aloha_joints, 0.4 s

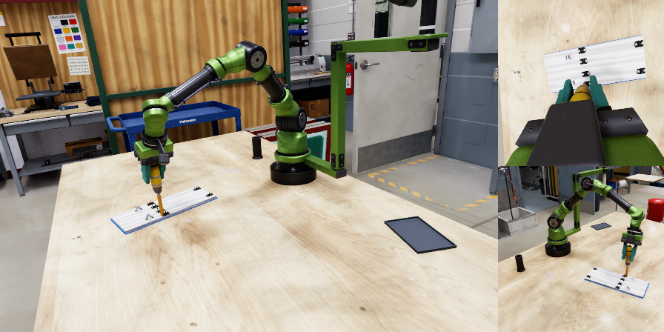R joints -31 39 -26 81 -31 73 71, 501 34 135, 10 -41 -90, -97 -25 0, 34. Camera 621 1013 473, -38 -86 -33, -90 43 -8
[-0.545, 0.672, -0.446, 1.415, -0.545, 1.278, 1.247, 0.36]

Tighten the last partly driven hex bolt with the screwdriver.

[-0.545, 0.672, -0.446, 1.412, -0.546, 1.284, 1.243, 0.00]
